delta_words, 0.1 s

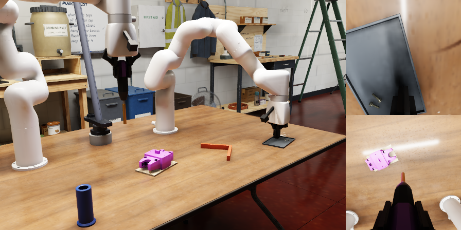R -170 111 1082, 0 100 0, -86 0 -50, 32. L 466 438 1417, 0 100 1, -58 0 82, 0. Camera 472, 0 24 97, 100 2 0

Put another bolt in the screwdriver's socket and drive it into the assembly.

R up 1 close 32 L right 5 up 15 away 5 ccw 1
